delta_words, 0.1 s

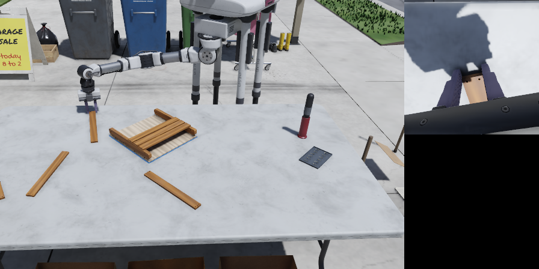R -579 952 1688, 1 100 -1, 96 0 28, 32. Base. Camera 1727, 1 54 84, 100 -2 0

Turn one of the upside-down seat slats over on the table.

R left 1 down 1 tipaway 1 close 12 B500500500
